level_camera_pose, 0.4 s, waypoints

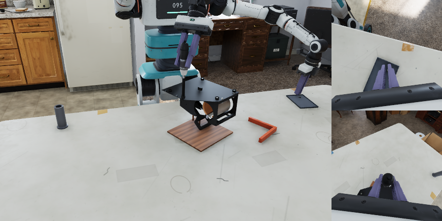R 61 330 978, -28 84 -47, -86 0 51, 30. L 703 624 1392, -10 98 16, 79 -1 61, 9. Base. Camera 659, 0 47 88, 100 0 0
R515582494472584453414500551030 L676656598490598516579499561009 B500500500

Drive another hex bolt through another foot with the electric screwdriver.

R515584494472584453414500551001 L676656598490598516579499561010
